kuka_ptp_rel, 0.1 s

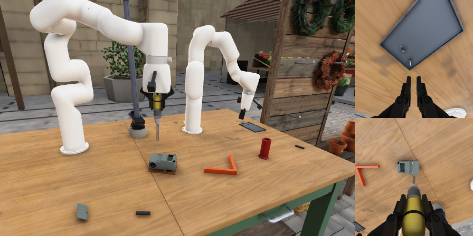R joints 29 -7 18 115 3 71 76, 354 3 279, -1 0 -100, -49 -87 0, 31. L joints -59 -1 -24 146 -6 43 -27, 98 683 73, -7 -11 -99, 77 -63 1, 11. Camera 1054 -230 480, -86 39 -33, 41 91 3

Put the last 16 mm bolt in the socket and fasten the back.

R: GRIP(0.7)
L: PTP_REL {A1 -0.07, A2 -0.10, A3 -0.08, A4 0.13, A5 -0.15, A6 -0.38, A7 0.75}
